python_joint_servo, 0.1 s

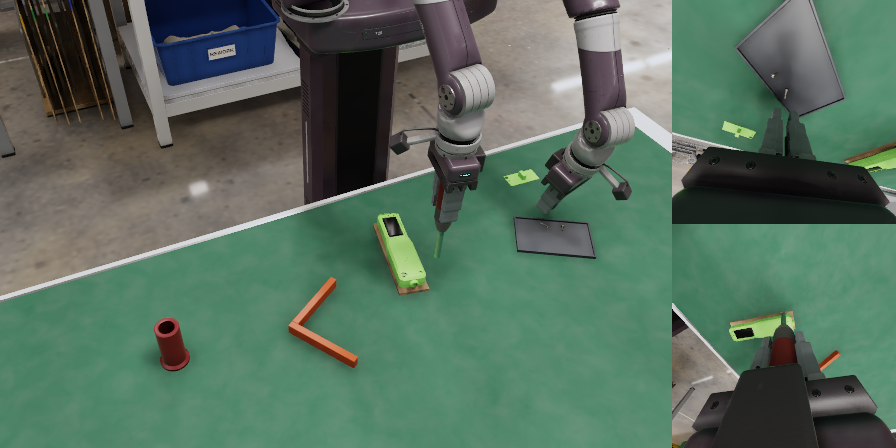R joints -3 32 45 61 -1 42 -72, 515 -164 945, -1 -1 -100, 97 -24 -1, 32. L joints -7 65 29 51 7 52 -164, 484 111 821, -27 -7 -96, 24 -97 0, 10. Torso joints 788. Base. Camera 1157 -686 1682, -64 32 -69, 44 90 1
right.servo_j([-0.060, 0.555, 0.791, 1.059, -0.021, 0.738, -1.263])
right.gripper.move(0.032)
left.servo_j([-0.130, 1.129, 0.500, 0.885, 0.130, 0.900, -2.863])
left.gripper.move(0.010)
torso.move(0.788)
base.move(0.000, 0.000, 0.000)

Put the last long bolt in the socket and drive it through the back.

right.servo_j([-0.060, 0.553, 0.791, 1.060, -0.021, 0.740, -1.263])
right.gripper.move(0.022)
left.servo_j([-0.130, 1.153, 0.493, 0.869, 0.127, 0.901, -2.869])
